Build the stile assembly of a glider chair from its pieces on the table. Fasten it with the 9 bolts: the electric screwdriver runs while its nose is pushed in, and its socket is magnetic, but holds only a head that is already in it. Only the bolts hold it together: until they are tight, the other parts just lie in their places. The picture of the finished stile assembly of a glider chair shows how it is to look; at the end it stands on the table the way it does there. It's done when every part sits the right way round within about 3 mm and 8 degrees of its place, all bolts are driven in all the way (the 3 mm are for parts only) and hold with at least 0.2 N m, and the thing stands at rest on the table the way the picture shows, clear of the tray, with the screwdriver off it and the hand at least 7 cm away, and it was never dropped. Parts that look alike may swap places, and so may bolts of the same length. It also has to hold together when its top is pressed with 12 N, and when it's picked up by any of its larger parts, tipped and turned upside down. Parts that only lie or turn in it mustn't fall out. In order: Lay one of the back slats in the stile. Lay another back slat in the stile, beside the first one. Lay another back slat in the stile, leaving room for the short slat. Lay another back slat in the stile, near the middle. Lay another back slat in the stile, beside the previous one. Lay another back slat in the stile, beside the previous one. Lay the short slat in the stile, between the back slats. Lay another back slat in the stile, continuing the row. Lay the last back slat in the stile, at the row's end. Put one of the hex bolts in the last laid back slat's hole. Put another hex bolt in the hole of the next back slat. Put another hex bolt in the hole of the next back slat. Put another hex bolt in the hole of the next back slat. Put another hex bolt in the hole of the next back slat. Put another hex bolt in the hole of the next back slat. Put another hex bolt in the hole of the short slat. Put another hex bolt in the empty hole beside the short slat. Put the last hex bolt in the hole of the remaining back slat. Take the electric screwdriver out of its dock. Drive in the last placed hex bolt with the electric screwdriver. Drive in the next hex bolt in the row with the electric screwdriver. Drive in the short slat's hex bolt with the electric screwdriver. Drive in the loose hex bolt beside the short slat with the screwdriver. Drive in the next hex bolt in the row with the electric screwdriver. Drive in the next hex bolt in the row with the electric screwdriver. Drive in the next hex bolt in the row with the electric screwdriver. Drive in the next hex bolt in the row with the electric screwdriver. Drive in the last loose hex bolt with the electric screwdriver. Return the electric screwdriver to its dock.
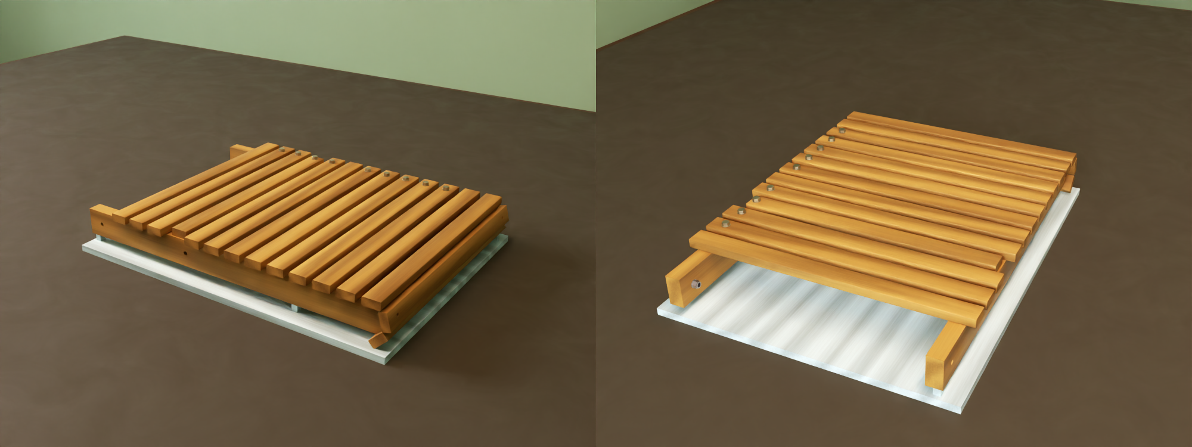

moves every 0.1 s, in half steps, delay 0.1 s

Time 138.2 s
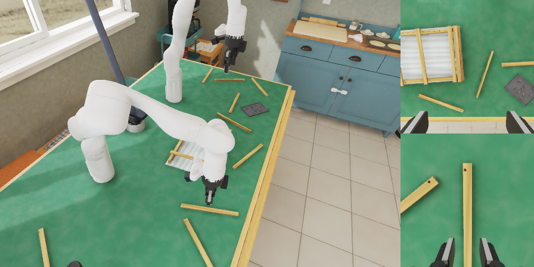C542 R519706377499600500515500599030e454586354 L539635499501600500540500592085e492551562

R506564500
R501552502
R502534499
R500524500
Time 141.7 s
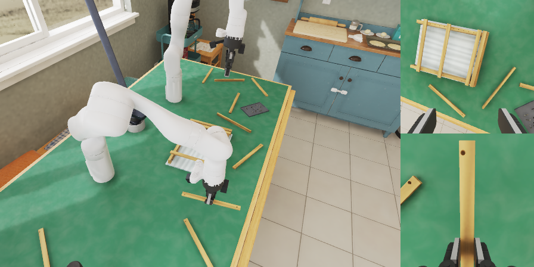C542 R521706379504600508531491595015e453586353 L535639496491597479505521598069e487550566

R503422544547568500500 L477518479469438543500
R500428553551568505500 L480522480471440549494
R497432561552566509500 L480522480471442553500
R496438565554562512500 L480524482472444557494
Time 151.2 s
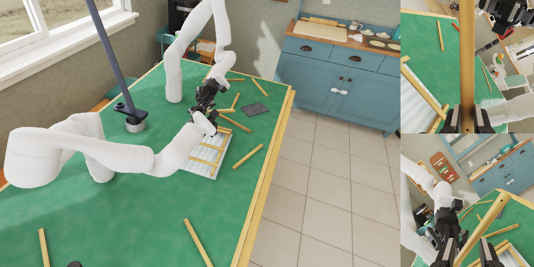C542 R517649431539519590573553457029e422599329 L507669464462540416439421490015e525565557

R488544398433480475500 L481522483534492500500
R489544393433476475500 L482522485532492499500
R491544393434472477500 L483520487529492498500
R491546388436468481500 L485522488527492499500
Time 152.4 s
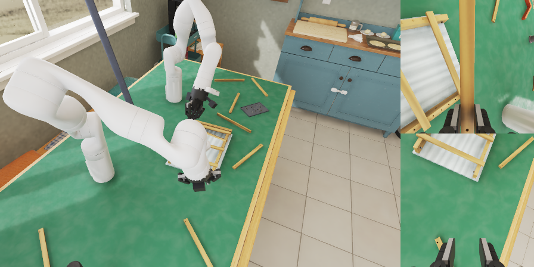C542 R510673368514593533598483507029e423574351 L497681456474580446445441440015e495555542

R491532416458458507500 L488518490520492497500
R491532422460460508500 L486516490520492497500e457504463
R493526434467466510500 L488516490522490496500
R498518454476474509500 L486516490522490496500e452508456
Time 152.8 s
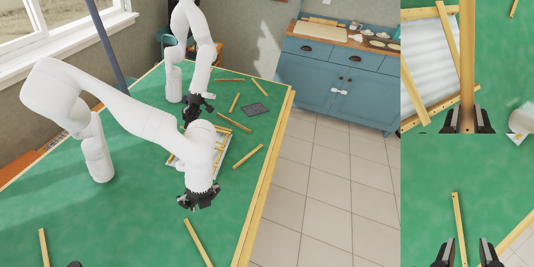C542 R508679351503600508592494538029e429574353 L495684454478587456448452430015e488556535

R500508472485484505500 L488518490524490496500
L485518488524490496500e450516450
R502502499 L486518486523488494500
L484524487525488493500
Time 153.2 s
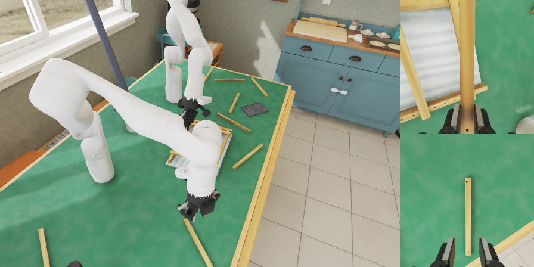C542 R507681346499600500588501547029e433575353 L492688451483594470453466419015e478558526

L484526485529486492500e442532436
L481530483533484490500e427546422
L479538482531484491500
L479552484528486490500
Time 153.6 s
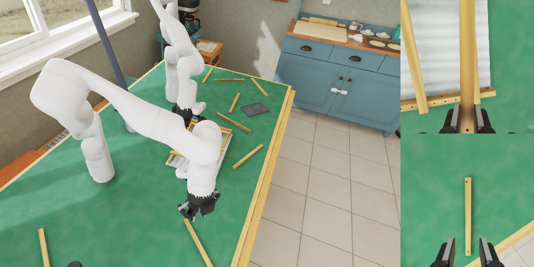C542 R507681346499600500588501547029e433575354 L489692449490599486459483410015e466564513

L488554490521490492500
L493548494
L502530499502498499500
hold
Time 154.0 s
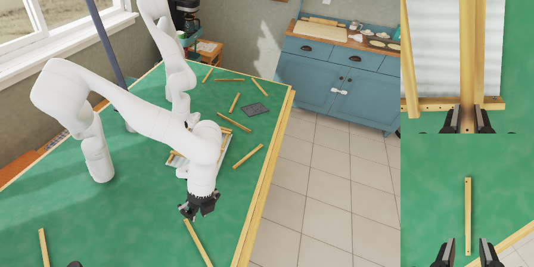C542 R507681346499600500588501547029e433575354 L486703446496600500466499406015e459574500

hold
hold
hold
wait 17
R501512497 L500508500
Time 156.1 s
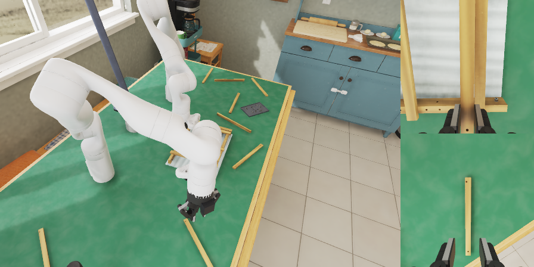C542 R507681346499600500588501547029e433575354 L486704446496600500466499406015e459575500

R504530494 L502518499
R505558490 L503526503502498499500
R508576486 L503526503
R511590483499500498500 L499520503
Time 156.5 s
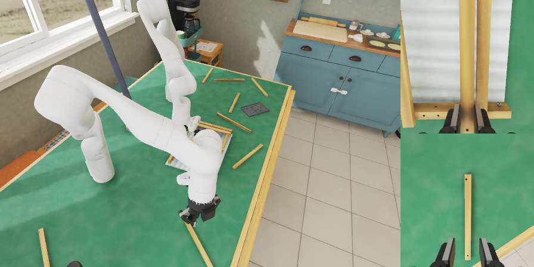C542 R508689345499600500588501547029e435578351 L486707446496600501467499406015e459577498

R513594483 L500514500
R509590484 L500508500
R507582489 L500506500
R505570492 L500504500
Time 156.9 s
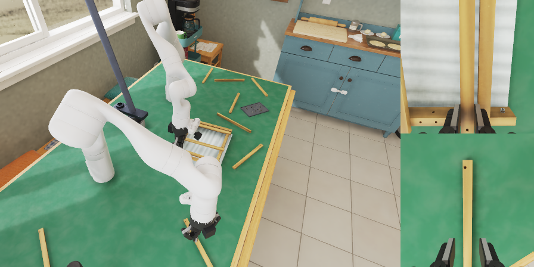C542 R511708341499600500588500547029e442587345 L487710447496600501467499406015e459578496

R501560496
R500542500
R501528502
R503518501
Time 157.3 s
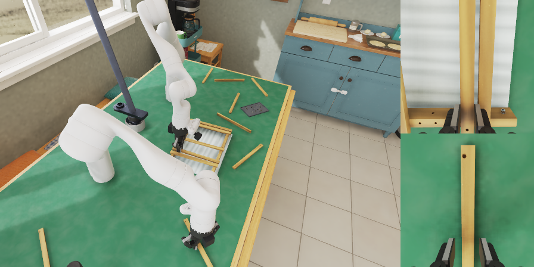C542 R511720341500600500588500547029e446593341 L486711447496600501467499406015e459578496

R499514498
R499508498
R499502498500500500483
R500500500
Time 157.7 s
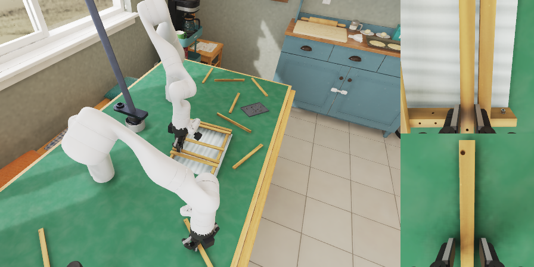C542 R511722341500600500588500547029e447595341 L487711447496600501467499406015e459578496

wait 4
R500500500500500500496
hold
hold
hold
Re511486517 Le554484512
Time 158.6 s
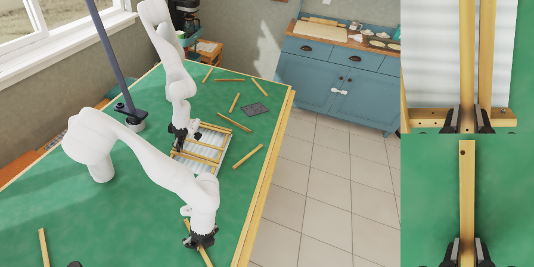C542 R511722341500600500588500547015e447595341 L486711447496600501467499406015e459578496

hold
hold
hold
L500500500
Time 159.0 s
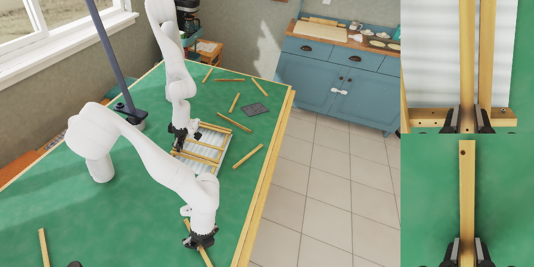C542 R511722341500600500588500547015e449593343 L486711447496600501467499406015e466576497

L498500501
hold
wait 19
L500500500500500500504
hold
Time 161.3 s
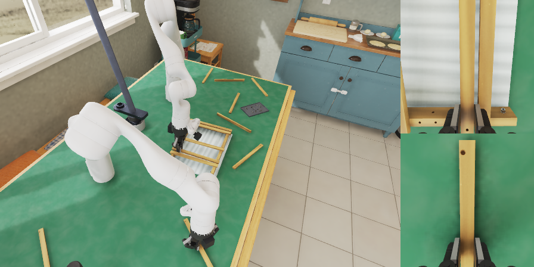C542 R511722341500600500588500547015e449593343 L486711447496600501467499406015e466576498

hold
hold
R500490500
R500472500
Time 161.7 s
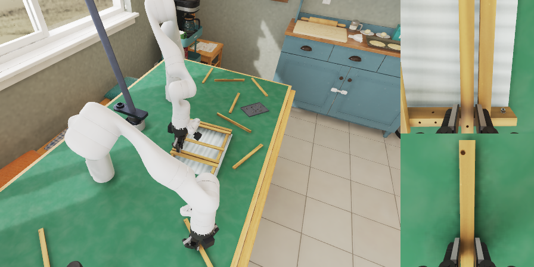C542 R511722341500600500588500547015e449593343 L486711447496600501467499406019e466576497

R501446504504504499500 L500494500
R503422514509516497500 L500480500
R504406528519530493500 L500470500
R501400544530546493500 L500470500
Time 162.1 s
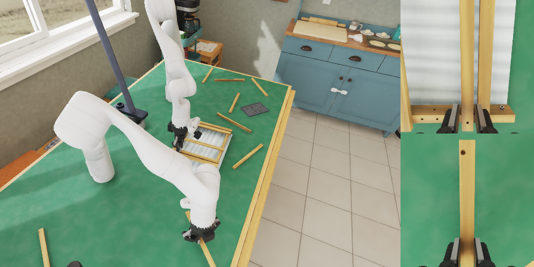C542 R511709343502600504591497540015e444588345 L486708447496600500467499406019e466575498

R500406559540558494500 L502472506496500501500
R505416573545564496500 L510466511485500505500
R507430583548562502500 L518462521476500509504
R508442591549558506500 L521456528469500514500
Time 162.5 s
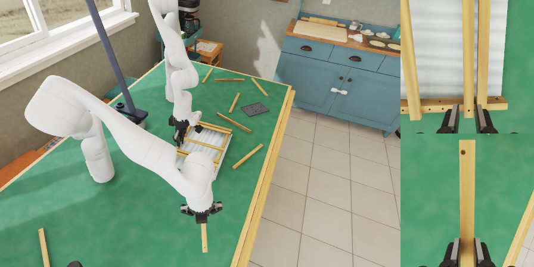C542 R512691355512595527599488497015e433581347 L488702448494600494467492406019e468570505

R507448595550556507500 L519452527465502515500e574446598
R508450597551554511500 L520454527467500514500
R509448599552552515500 L517458524471500513500e566468587
R507450602554550519500 L517460524474500511500e562476582
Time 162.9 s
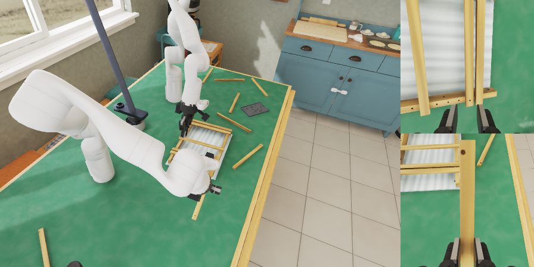C542 R514679375522583551590503457015e426578347 L491692454484595471468468411023e481560523

R505452602555548522500 L517462524474502511500
R505450600556544526500 L516462522474502511503e552486573
R507448600557540528500 L515464518474500510500e551490571
R508448597558536530500 L515466518476500509500e547494566
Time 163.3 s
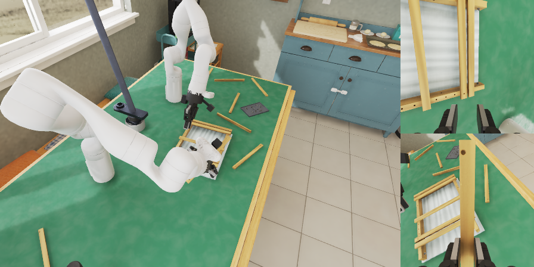C542 R515669396530564571568538437015e423578347 L495685458478587455470450419023e492555539

R509450595558532530500 L515468518478500510496
R506452592557530533500 L515468518476500511500e539502554
R503454590555526533500 L513468517476502511496e543504554
R504456588555520533500 L513468519476502511500e543506554
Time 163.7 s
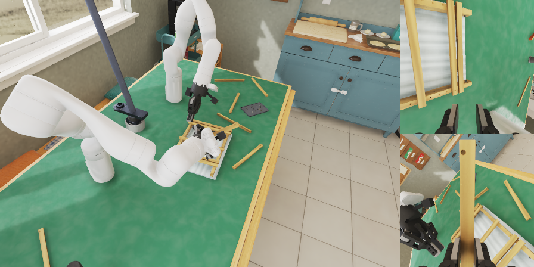C542 R516659416536540584541574447015e423580344 L498678462473576442474436428021e499554552

R507458583555516533500 L513466523474502511500e541508555
R505458583553512534500 L515462524471500513500
R502458587554510536500 L522456524469500514500
R504460588548508533500 L524450525465502515500
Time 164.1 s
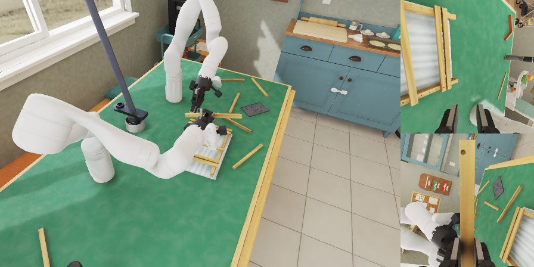C542 R518650433539516591516596476015e427587339 L501670467468562429478422441022e506555563

R512470585537504525500 L524446530459502517500
R517482575525502516500 L525440533456502518504e578538561
R516494556 L528434535454500519500
R511500536 L528430537450500520500
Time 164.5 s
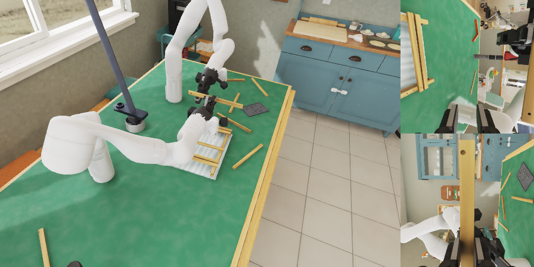C542 R520644450540500592500600500015e438596336 L506658474462537415487407466022e515559573

L528426537448500521500
L523436523456502518505
R502502499 L508460499471502513500
L496484484486502507497
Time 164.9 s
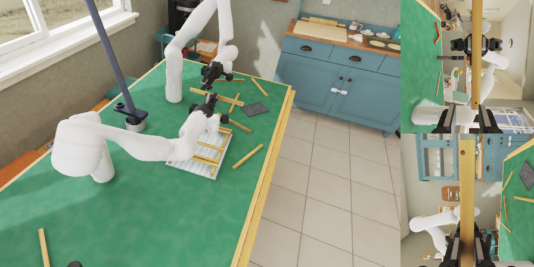C542 R521644453540500592500600500015e442598336 L511645479460504409498400496027e531570586

L493496488
hold
hold
hold
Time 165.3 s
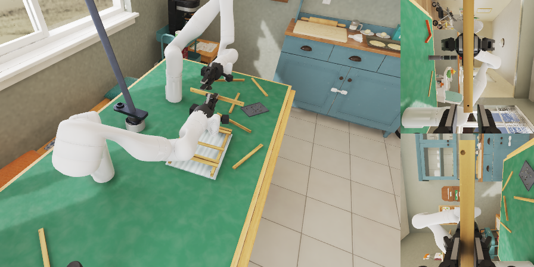C542 R522644453540500592500600500015e442598336 L510644477459500409500400500024e536574586

hold
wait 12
L497500491
L490498472500498500500
L484498457
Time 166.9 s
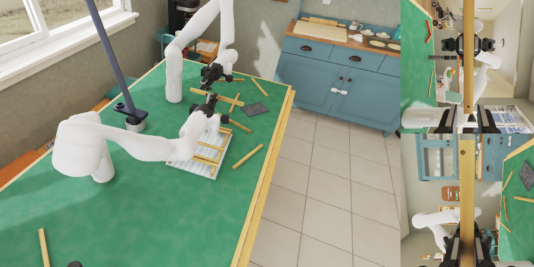C542 R521644453540500592500600500015e442598336 L510644477459500409500400500024e536574586

L482498451499498498500
L485498459
L489498474
L496500489
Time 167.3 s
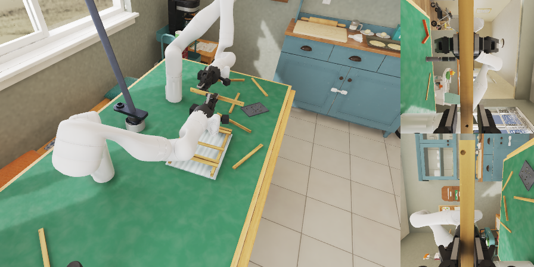C542 R522644453540500592500600500015e442598336 L506643467460500408500400500024e538574579

L498500494
L499500498500500500488
hold
hold
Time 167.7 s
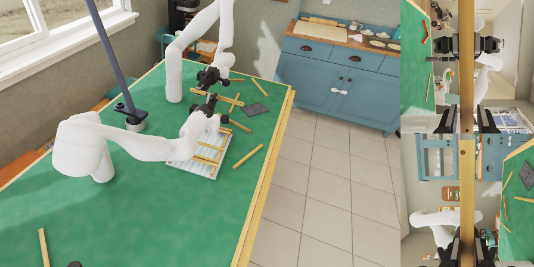C542 R521644453540500592500600500015e442598336 L505643466460500408500400500022e539574577

hold
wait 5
Le485486471
hold
hold
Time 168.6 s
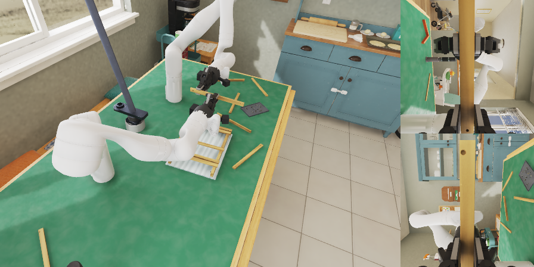C542 R522644453540500592500600500015e442598336 L506644466460500408500400500015e538573575

hold
hold
L500500500
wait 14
R498500501500500500514
hold
hold
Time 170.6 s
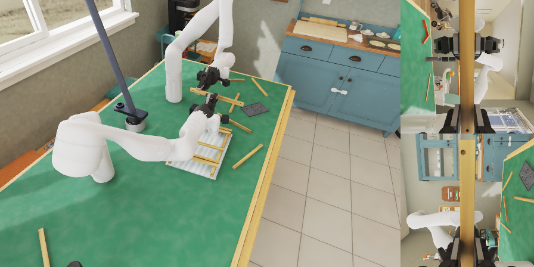C542 R521644453540500592500600500015e442598336 L506644466460500408500400500015e537573574

hold
R502500499
hold
hold
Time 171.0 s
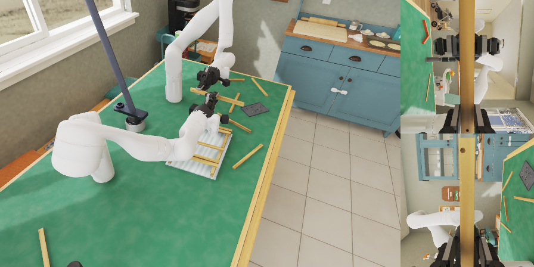C542 R521644453540500592500600500029e442598336 L506644466460500408500400500015e537573574

hold
hold
R493500486 L505500513
R486500467 L512504532502500499500
R484500455 L508524527519500493500
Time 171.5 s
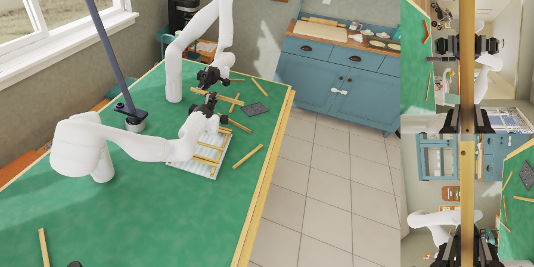C542 R520644451540500592500600500029e441598336 L506644468460500408500400500015e537573574

R483500459 L491552503541502485500
R479502465501498508500 L477566483553502481500
R474506471501498519500 L475566477554500480500
R466510470500500530500 L477560479551498481500
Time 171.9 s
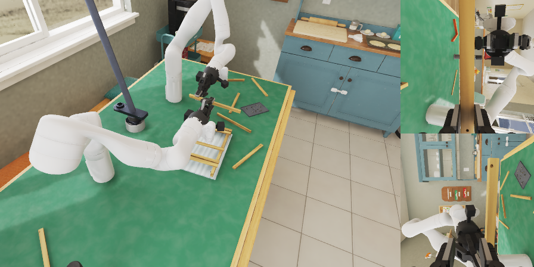C542 R516644443540501592496600500029e433595335 L504654468461529413490404473015e522563572

R457512465501502538500 L482552479544498482500e403460455
R448514457501504544500e448428549 L485544482539500484500
R441516456501504549500e455412576 L484538485535500485500
R438516452500506551500e463416584 L486534486531498486500e451486471
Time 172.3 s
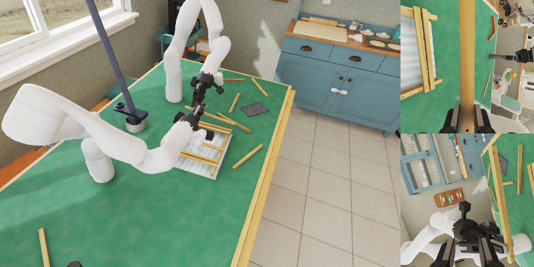C542 R506647435540512591468595502029e424583342 L500665464466558426480418446015e505555562

R440516454500508551500 L487532488527498488500
R440518454500510551500 L490528489524500489500e467494467
R440518454501510551500 L487528488523500492500
R437518451500512551500 L487528488524500491500e472498463
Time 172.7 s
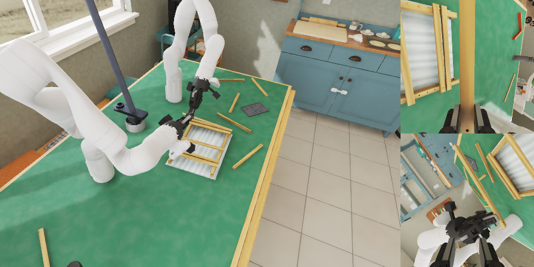C542 R493650425540527588436576506029e415568357 L498671461471573438474432432015e497553556

R434520447498516554500 L488530490524498491500
R431520446499518556500 L490528491524498489500e470500458
R429522445499520556500 L490528491524500489500
R426522444499522556500 L490526489522500490500e468504452
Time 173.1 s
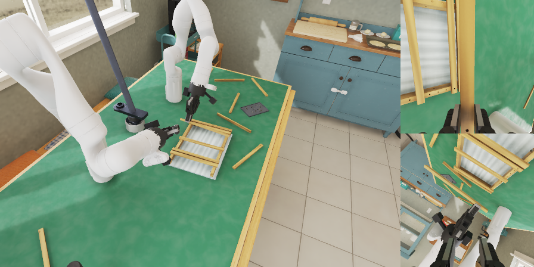C542 R481653415538539584415551514029e408560370 L495677459475583450472444422015e493553548

R423522441498526558500 L488528490523500492500
R420524438497530561500 L487530488524500491500e464510443
R416524433497536561500 L487532488527498488500
R413524430496538559500 L486534486529498487500e455520429
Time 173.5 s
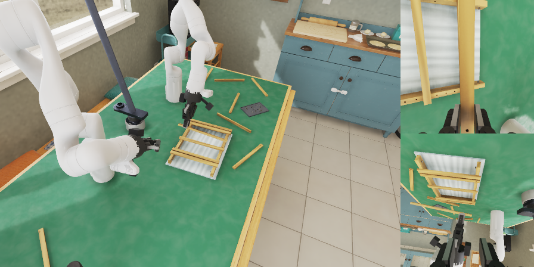C542 R463658401534557575407508536029e405555382 L493683456482592466468462413015e487555537

R413524430493540558500 L484540485533500486500e446530411
R413522432493542558500 L483548483537500484500
R413522432492546554500 L483560483537500484500e444552393
R414524434491548552500 L484570485531498486500
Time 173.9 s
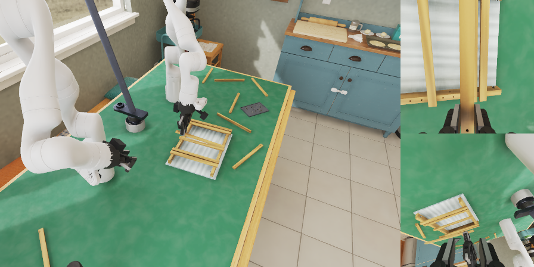C542 R445663387529573562426475563029e403552391 L490692453492599489466486407015e477561521

R414524434491550550500 L488566491521500492500
R417524430490554548500 L495552498
R414522429489556546500 L500530500
R413524430486558543500
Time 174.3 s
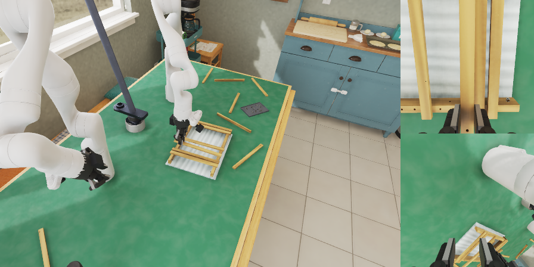C542 R427668373523585548467460586029e402551395 L488704451497600501466500406015e470570505

R410524429485558540500
R411524430484560538500
R415524431483562536500
R420524431482564532504
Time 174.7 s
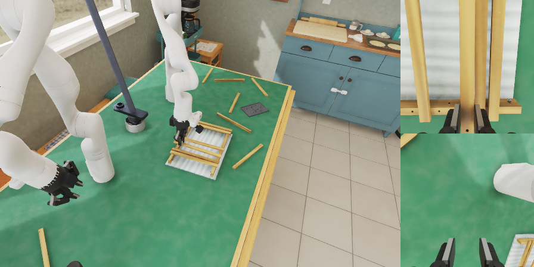C542 R409673359515594531518467593029e402551396 L488704451496600501466499406015e471571504

R419524430479564529500e491500499
R414524429477564525500
R419520430478562521500
R425518436478558516497
